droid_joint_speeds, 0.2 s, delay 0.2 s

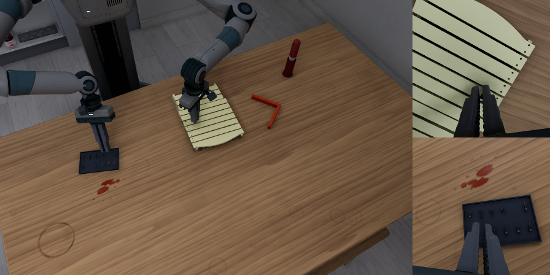R joints 91 39 -118 124 -134 73 -47, 584 -202 54, 45 -8 -89, -53 -83 -19, 8. L joints 71 33 -80 98 -106 92 94, 610 159 59, 0 1 -100, 51 -86 -1, 6. Torso joints 683. Base. Camera 1363 -197 1133, -50 27 -82, 46 89 2

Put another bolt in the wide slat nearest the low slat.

[-0.03, -0.07, -0.13, -0.06, -0.08, 0.01, -0.07, 0.93, -0.02, 0.00, -0.01, -0.01, -0.02, -0.02, -0.01, 0.97, 0.018, 0.000, 0.000, 0.00]
